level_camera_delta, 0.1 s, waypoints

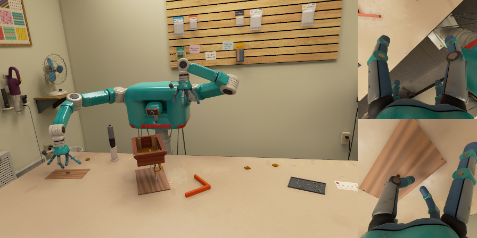R -705 605 1340, 0 100 0, 10 0 100, 19, tips 0 -16 123, 96 0 109, 0 16 123, -96 0 109. L 18 297 1414, 0 100 0, -97 0 22, 126, tips 0 73 123, 73 0 123, 0 -73 123, -73 0 123. Base. Camera 643, -2 27 96, 100 7 0

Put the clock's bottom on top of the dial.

R508502491500500500501t500500499i500500500m500501500r500500500 L501500500
